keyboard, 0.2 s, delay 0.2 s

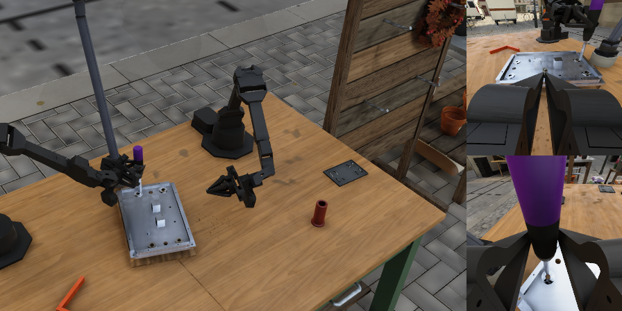R -227 1270 1497, 54 35 76, 82 -1 -58, 31. L 12 1298 1420, -93 25 -27, -25 8 96, 2. Camera 2194, 4 63 78, 100 -7 0

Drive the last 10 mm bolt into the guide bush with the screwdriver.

R> x10 L> a5 r1 s3 i1 j1 x2
